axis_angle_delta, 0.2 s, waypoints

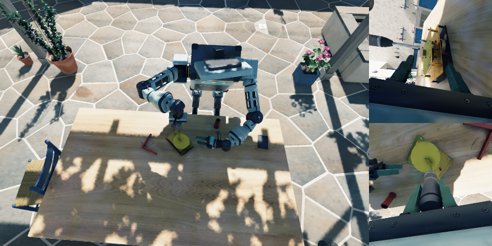R 504 -228 1034, -2 1 -100, 0 -100 -1, 34. L 517 -83 838, -22 -96 -17, 4 17 -99, 66. Base. Camera 1157 -151 2187, -50 -3 -86, -6 100 0

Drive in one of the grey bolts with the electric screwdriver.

right position: 3.8 0.6 0.0; rotation: -0.45 -0.89 -0.03 0.2; gripper: 2.4
left position: 0.0 0.0 0.0
base: 0.0 0.0 0.0
